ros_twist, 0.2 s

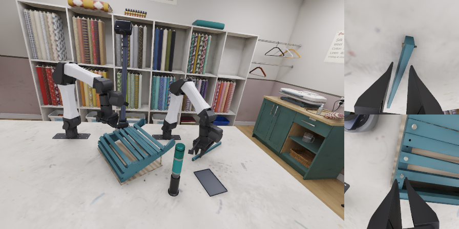R 152 -26 127, 3 6 -100, 57 82 6, 14. L 288 458 21, -22 21 -95, -82 -58 6, 30. Camera 990 135 556, -91 18 -37, 15 98 11

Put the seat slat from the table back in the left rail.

right_twist: {linear: {x: 0.000, y: 0.000, z: 0.000}, angular: {x: 0.00, y: 0.00, z: 0.00}}
right_gripper: {position: 0.014}
left_twist: {linear: {x: -0.001, y: -0.001, z: 0.012}, angular: {x: 0.00, y: 0.00, z: 0.00}}
left_gripper: {position: 0.030}
